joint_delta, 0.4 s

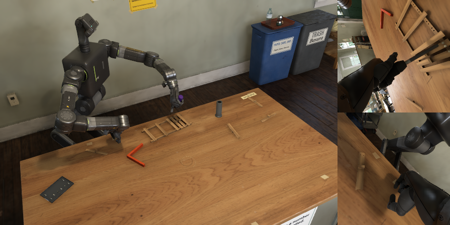R joints 70 71 -92 110 110 -81 -111, 277 -302 796, 0 0 -100, -80 60 0, 9, tips 17 30 106, 18 64 108, 6 43 74, -10 40 66, -21 39 60. L joints 76 13 -73 71 -112 50 107, 644 -43 916, 75 0 -66, 25 93 28, 0, tips 64 -97 79, 21 -31 76, 5 -27 65, -11 -26 61, -29 -45 74. Torso joints 272. Base. Camera 990 -1518 2001, -23 77 -59, 97 26 -5

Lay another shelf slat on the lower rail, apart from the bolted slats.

R482555485578432436377501t500500500i500500500m500500500r500500500l500500499 L501500500499502502500500t500501501i500500497m500499497r500498498l500500500 B500500500
